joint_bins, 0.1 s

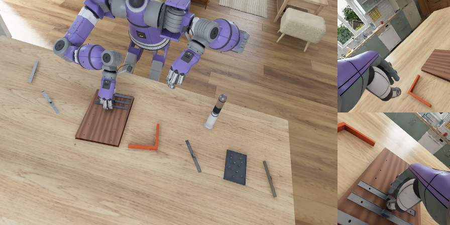R joints 90 21 -67 117 27 -100 69, 499 17 39, 0 0 -100, 100 9 0, 15, tips 15 32 125, 23 62 126, 6 62 125, -10 40 66. L joints 135 82 -69 118 92 -73 20, 488 295 293, 16 -6 -98, -93 33 -17, 15, tips 15 -32 124, 24 -62 126, 6 -62 125, -10 -40 66. Torso joints 298. Base. Camera 1074 359 902, -59 -6 -81, -27 95 13

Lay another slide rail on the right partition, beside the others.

128 128 128 128 129 127 128 40 128 128 128 128 128 128 128 128 128 128 128 128 128 128 128 128 128 128 128 39 128 128 128 128 128 128 128 128 128 128 128 128 128 128 128 128
